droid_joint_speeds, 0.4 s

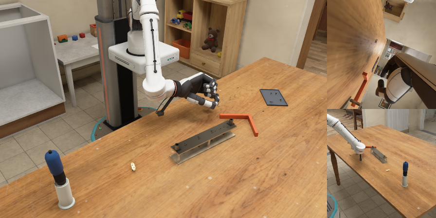R joints 35 49 93 -76 -105 -9, 674 -94 79, 83 48 -30, -50 87 0, 0, tips 24 51 154, 26 83 157, 9 62 105, -14 57 94, -30 55 84. Torso joints 448. Base. Camera 1254 -982 717, -60 58 -55, 69 72 1

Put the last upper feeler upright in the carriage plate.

[0.00, 0.00, 0.00, 0.00, 0.00, 0.00, 1.00, 0.000, 0.000, 0.000, 0.000, 0.000, 0.000, 0.000, 0.000, 0.000, 0.000, 0.000, 0.000, 0.000, 0.000, 0.000, 0.000, -0.014, 0.017, 0.000]
